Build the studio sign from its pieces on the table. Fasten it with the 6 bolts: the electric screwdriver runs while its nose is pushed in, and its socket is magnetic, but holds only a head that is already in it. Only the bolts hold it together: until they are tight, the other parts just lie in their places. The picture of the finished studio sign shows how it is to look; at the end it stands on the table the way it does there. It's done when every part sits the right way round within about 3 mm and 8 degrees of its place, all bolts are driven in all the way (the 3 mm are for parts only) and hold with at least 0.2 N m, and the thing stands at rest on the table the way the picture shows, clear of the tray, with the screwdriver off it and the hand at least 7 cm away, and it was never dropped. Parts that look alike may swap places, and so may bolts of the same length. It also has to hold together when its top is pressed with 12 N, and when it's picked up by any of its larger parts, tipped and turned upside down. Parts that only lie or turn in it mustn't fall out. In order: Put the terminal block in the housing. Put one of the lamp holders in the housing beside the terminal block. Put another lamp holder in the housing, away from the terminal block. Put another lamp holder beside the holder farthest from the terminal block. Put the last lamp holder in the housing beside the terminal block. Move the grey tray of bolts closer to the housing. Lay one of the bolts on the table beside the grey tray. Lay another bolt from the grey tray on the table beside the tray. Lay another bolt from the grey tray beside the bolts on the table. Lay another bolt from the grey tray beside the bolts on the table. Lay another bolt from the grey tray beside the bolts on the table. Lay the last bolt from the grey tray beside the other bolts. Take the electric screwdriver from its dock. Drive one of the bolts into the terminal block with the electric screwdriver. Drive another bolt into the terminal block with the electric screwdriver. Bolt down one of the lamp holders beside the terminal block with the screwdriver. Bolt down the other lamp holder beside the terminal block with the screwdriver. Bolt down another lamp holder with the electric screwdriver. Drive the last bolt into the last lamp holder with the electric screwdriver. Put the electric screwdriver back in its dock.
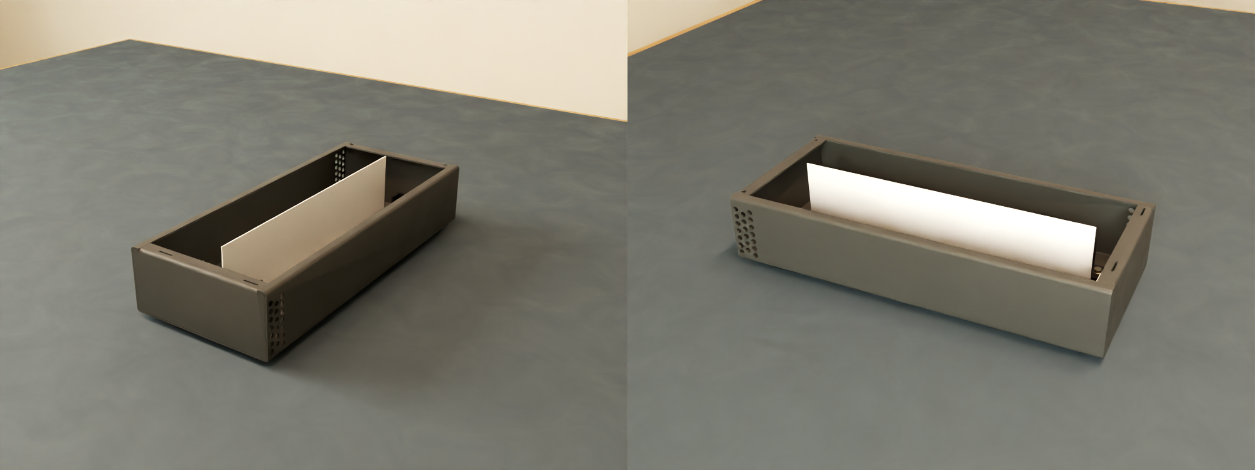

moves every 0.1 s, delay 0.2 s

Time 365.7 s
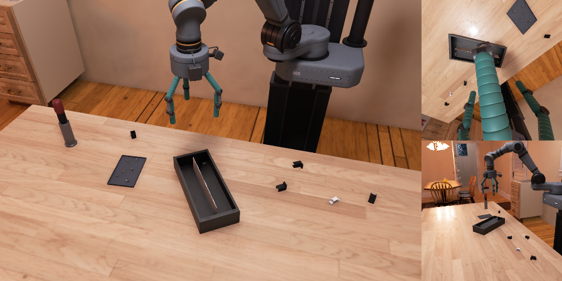C540 R486646458500600500404500526128e527555496

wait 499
R505502499500499500500
R511504498500496500460
R523506495500493500460
R533509493500490500460
R542514491500487500460
R547517491500485500460
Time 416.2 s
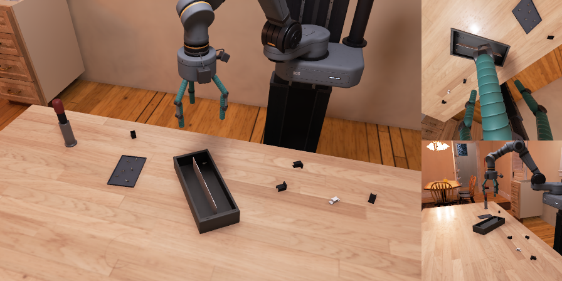C540 R495649456500600500401500517113e532553496

R550520489500484500460
R551521488500483500460
R552522489500483499461
R552521491501484499500
R552522492500485499500
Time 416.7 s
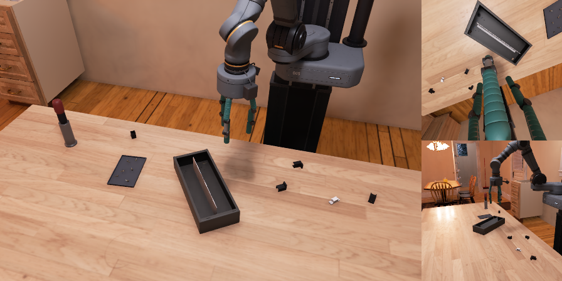C540 R518658450499600500401499490072e543550493

R551523492500484500500
R550525492500484500500
R550526491500484499500
R551527491500485499500
R551528490500485499500
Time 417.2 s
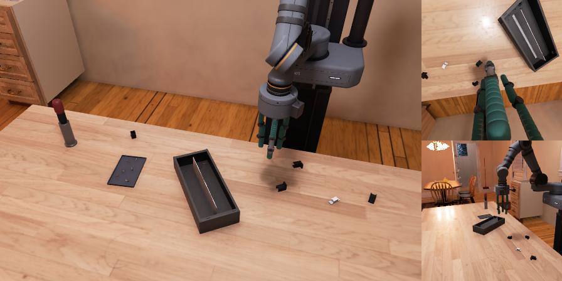C540 R546671446499600500408499461046e555551483

R551527490500485499500
R550525491499485500500
R550525492499485500500
R550526492500485499500
R547529492500485499500
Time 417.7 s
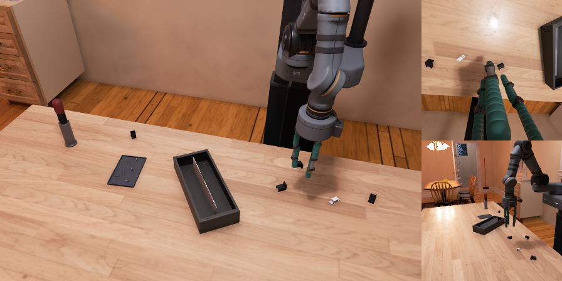C540 R573686441499600500422499437046e571558468

R544532491499485499500
R539530492499487499500
R533525493499489499500
R523517495499492500500
R513511498500494500500
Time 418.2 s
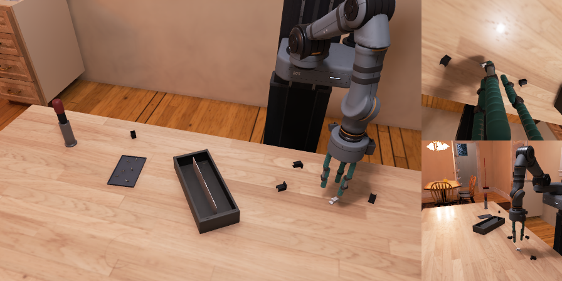C540 R597702437500600500441500419046e590570455

R506505499
R502502500
hold
hold
hold
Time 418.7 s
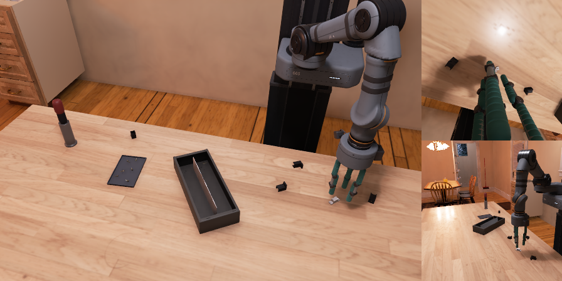C540 R602706436500600500447500415046e597576452

hold
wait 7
R499502500
R498506499500500500487
R498509499
R498512500
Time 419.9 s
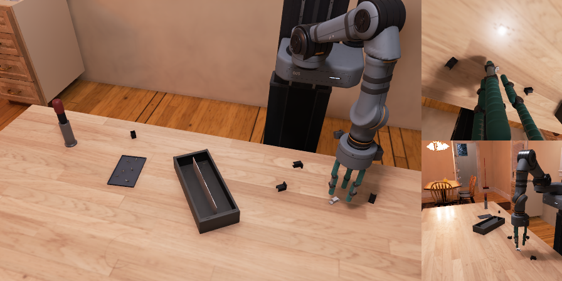C540 R602707436500600500447500415046e597576451

R498513500
R498513500
R499512500
R500510500
R500507499
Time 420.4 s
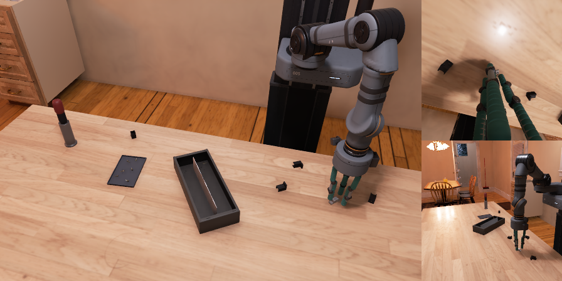C540 R601714436500600500447500415033e597582448

R500505499
hold
hold
R500499500500500500484
hold
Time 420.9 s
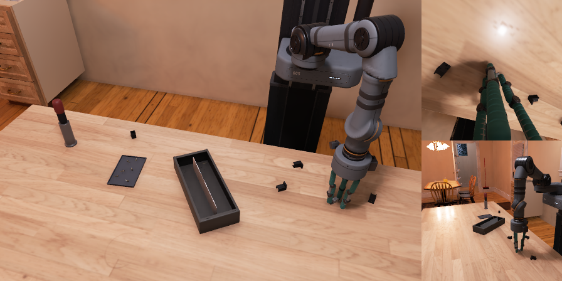C540 R601716435500600500447500415033e597584447

R500500500
hold
hold
R500500500500500500494
hold
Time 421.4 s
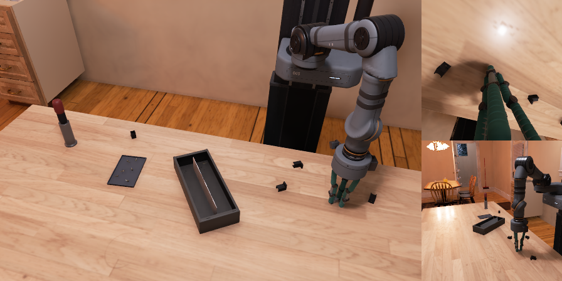C540 R601716435500600500447500415022e597584447

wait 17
R500497500
R498493500
R492488499
R484484497
R473481494499501499500
R464480491499502499500
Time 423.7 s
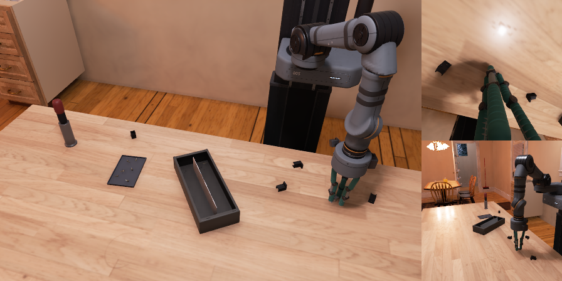C540 R599712435500600500447500415022e594580449

R453482489500503500500
R447484487
R445486486500502500500
R446487485499503500500
R447490487499503500500
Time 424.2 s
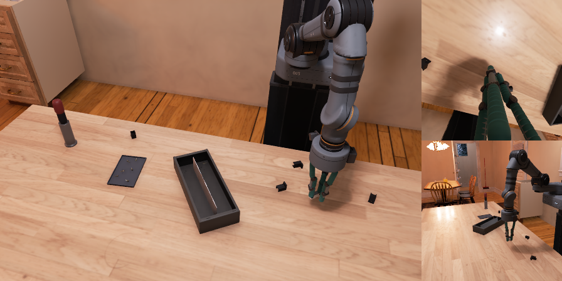C540 R576702430501600499445500417022e572574453

R449492489499502501500
R448493490499502501500
R446495490499503500500
R444496488499503500500
R442497486498503500500
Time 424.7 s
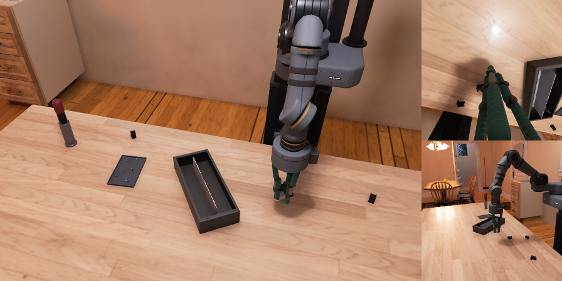C540 R547697423501600498441499419022e551575456

R442500487
R443503490499502500500
R450503491499503500500
R458501491
R471500492499501501500
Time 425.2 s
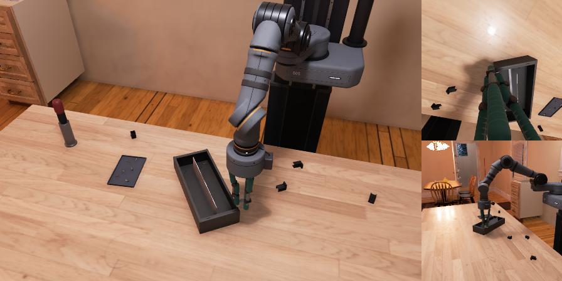C540 R517697417502600497437499422022e533584458

R481501495499501501500
R491501498
R496500499
hold
hold
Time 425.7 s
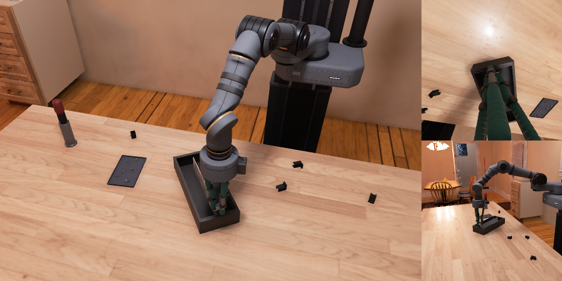C540 R505698415502600496435498424022e528589459

R501500500
hold
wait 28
R500501500
R500502500
R501503499
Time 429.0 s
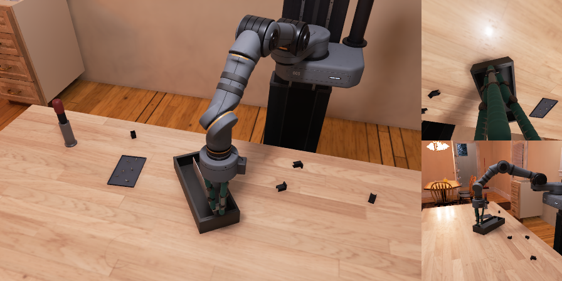C540 R505698414502600496435498424022e528589459

R501504499
R501505500
R500505500
R500505500
R500505499
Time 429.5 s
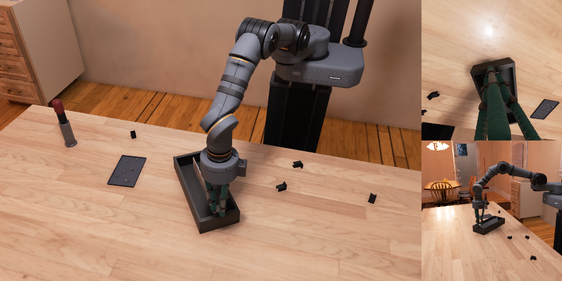C540 R506700414502600496435498424022e528590458

R500505499
R500505500
R500505500
R500505500
R500505500
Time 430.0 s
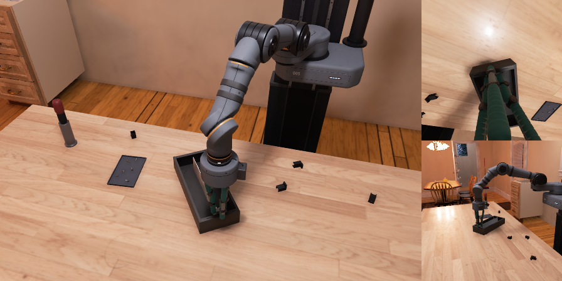C540 R506703414502600496435498424022e528593457

R500506501
R500508501
R499510502
R499501501501500500500
hold
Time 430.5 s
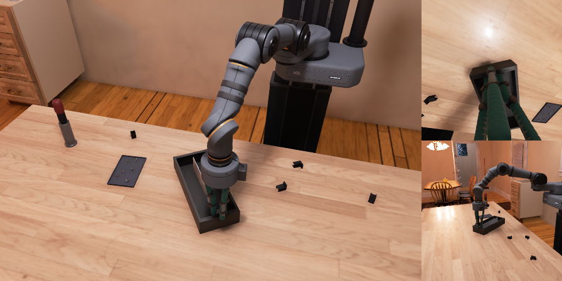C540 R506703414501600494435497424022e528593457

hold
R501501501500500500500
hold
hold
hold
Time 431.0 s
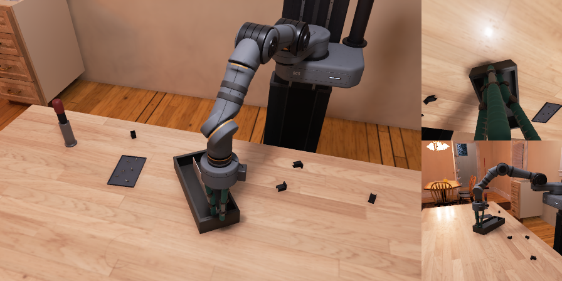C540 R506703414501600495435497424022e528593457

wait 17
R500500501
R500501501
R499503501
R499505501
R498506501
R499506501
R499506500
R499506501
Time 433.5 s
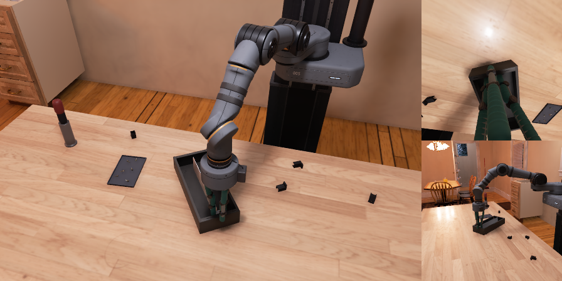C540 R506705414501600495436497424022e527594457

R499506501
R499506501
R499506501
R500506501
R500505500
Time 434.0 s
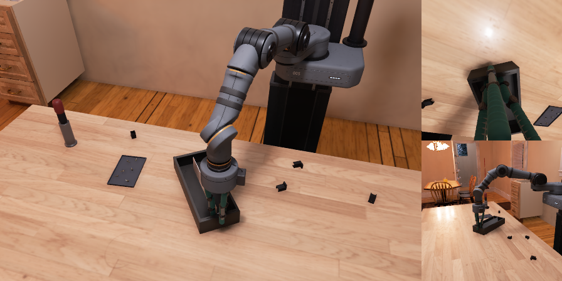C540 R505708414501600495436497424022e527597456

R500506500
R500506500
R500506500
R500505500
R500504500
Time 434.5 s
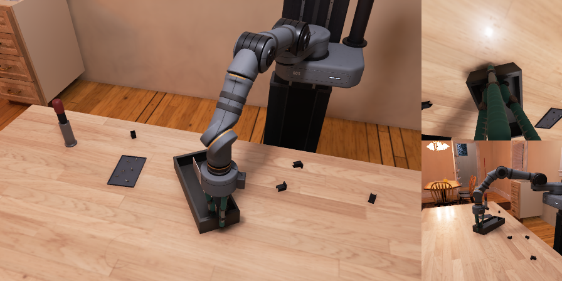C540 R505711413501600495435497424022e527599456

R500504500
hold
hold
hold
hold
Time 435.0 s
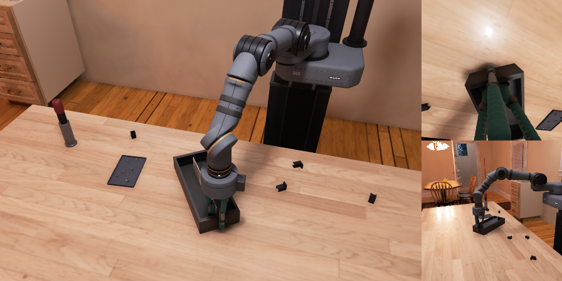C540 R505713413501600495435497424022e527601456

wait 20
R500501501
R500502501
R500502501
R500503501
R500503500
R500503500
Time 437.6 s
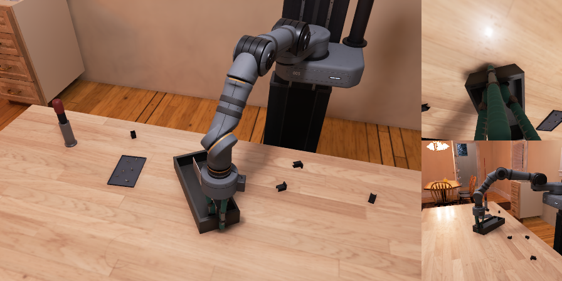C540 R506713413501600495435497424022e527601455

R500503500
R500500500
hold
hold
hold
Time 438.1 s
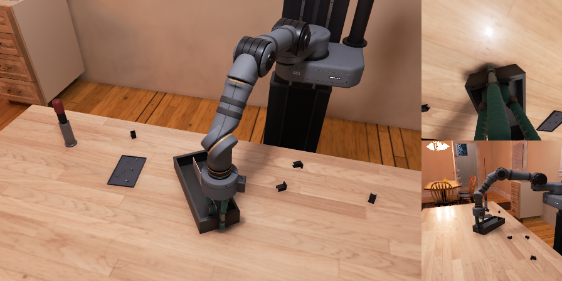C540 R506714414501600495435497424022e527601455

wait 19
R500500500500500500514
R500500500500500500508
hold
hold
hold
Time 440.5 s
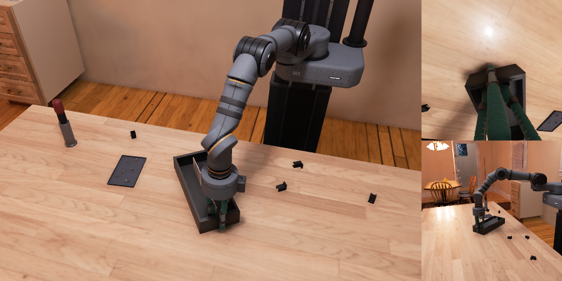C540 R506714414501600495435497424031e527601455

hold
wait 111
R500498499
R500495499
R500489500
R499484501
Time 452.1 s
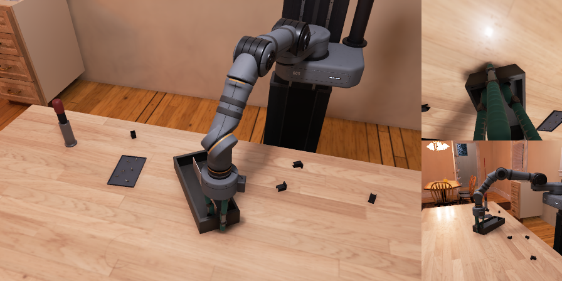C540 R506713413501600495435497424030e527601455

R499479501
R498476502
R501474504
R504474505501499500515
R510478508501497500500
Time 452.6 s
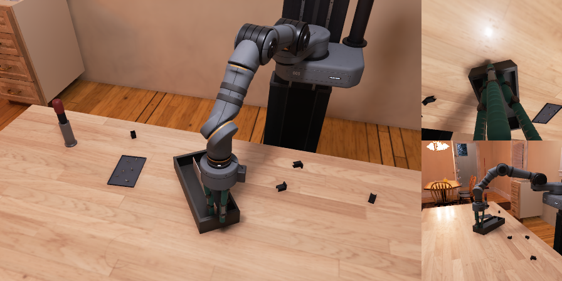C540 R505702414501600495435497424030e528591458

R517484512501495500500
R527491519501492500500
R537498525501489501500
R542503529502488501500
R544507530502488500500
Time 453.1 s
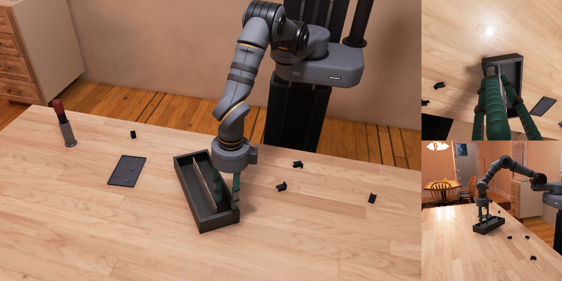C540 R517694422500600496445497417045e534578462

R544510531502488500500
R543512532502488500500
R543513531502488500500
R542513531502488500500
R538513528502489500500
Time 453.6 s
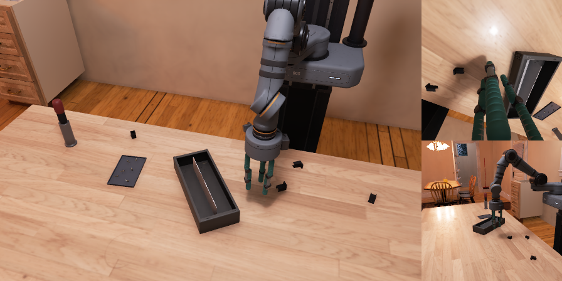C540 R540700439500600498465498406045e546571462

R532513523502491500500
R523511517501493500500
R516507512501495500500e510505501
R508503508
R503501504501499500500
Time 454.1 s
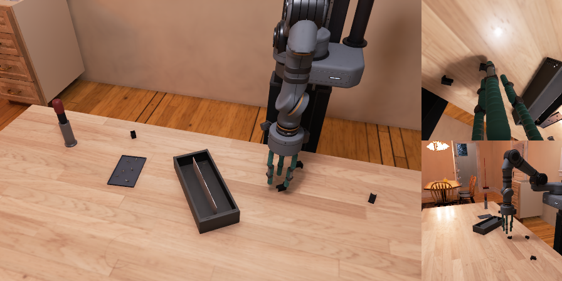C540 R555706449500600499480499402045e556573458

hold
hold
hold
hold
hold
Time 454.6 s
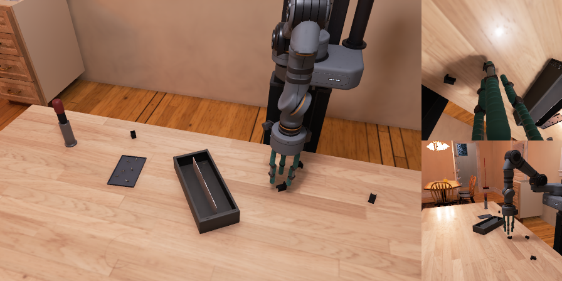C540 R556706450500600500481500402045e557574459

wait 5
R500501500e500502504
R500503500
R500506500500500500486e499506503
R501509500
R501513500e498513498
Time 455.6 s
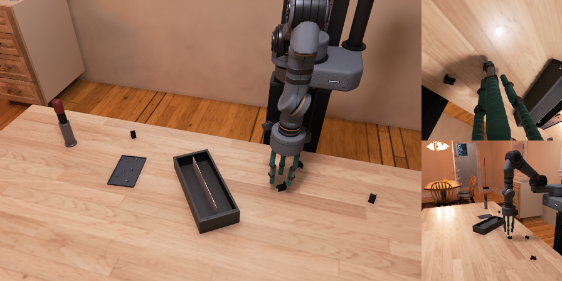C540 R556707451500600500481500402045e557574460

R500516500
R499516501
R499512500e498511489
R499508499
R500506500
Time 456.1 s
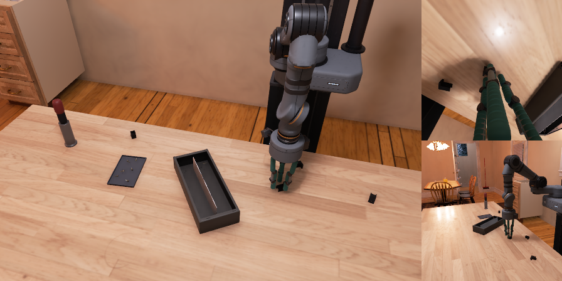C540 R556715451500600501481501402031e557582456

R500504501
hold
hold
R500500500500500500486
hold
hold
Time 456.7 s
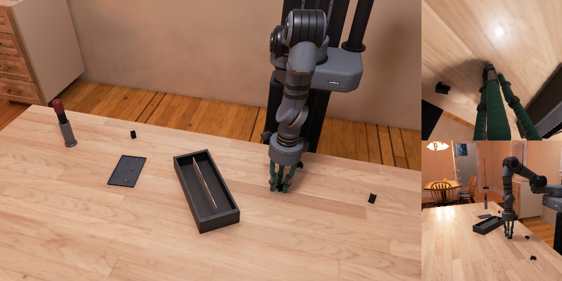C540 R556716451500600500481500402031e556584455

hold
hold
hold
R500500500500500500494
hold
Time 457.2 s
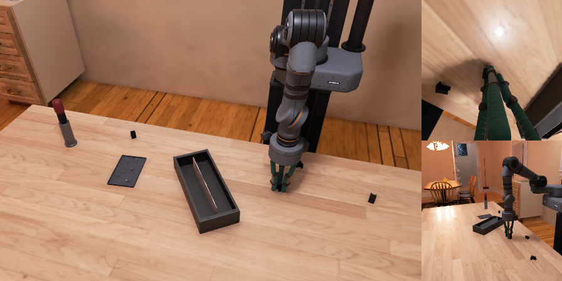C540 R556716451500600500481500402022e556584455

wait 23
R500498500
R500495500
R502492500500503500500
R506489500500508500500
R512488499500516500500
R520488497500524500500e518490508
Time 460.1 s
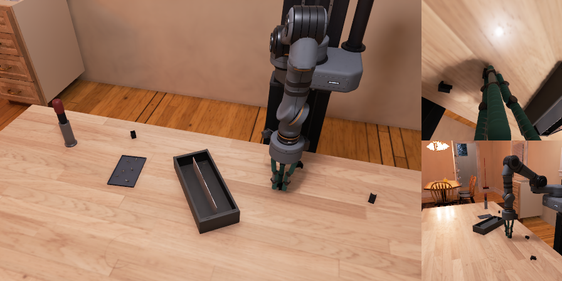C540 R557713451500600500476500403022e558580456

R525493497500528500500
R525500496500528500500
R519505494500524499500
R512509495500515499500
R506508497500508499500
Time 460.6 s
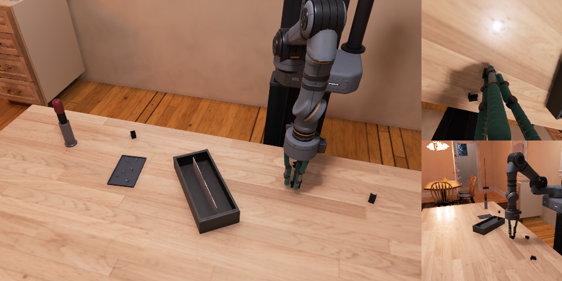C540 R568711449499600500434500425022e568579457

R503506497
R501504498
hold
hold
R500500500
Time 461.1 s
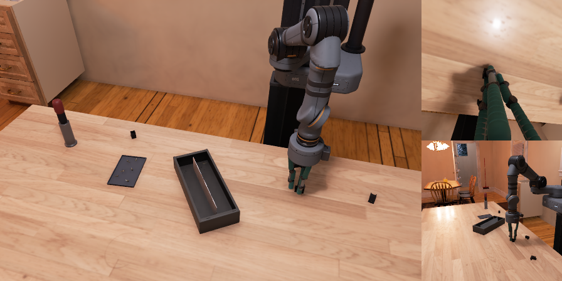C540 R570714448500600500429500429022e569582457

hold
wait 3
R500501500
R501502500
R501503500
R501503499
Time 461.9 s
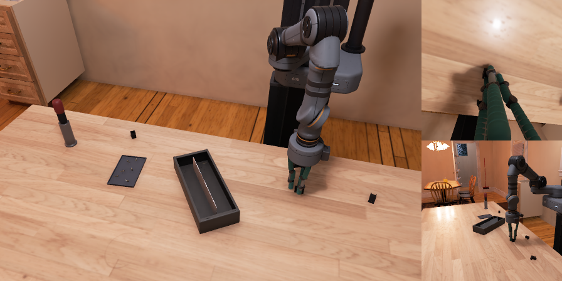C540 R570715448500600500429500429022e569583457

R500503499
R500503500
R500503500
R500503500
R500500500
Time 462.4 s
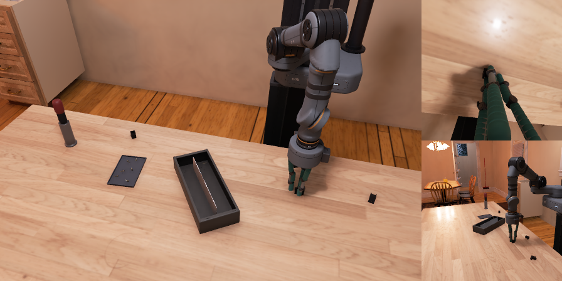C540 R571716448500600500429500429022e569584457

hold
hold
hold
hold
hold
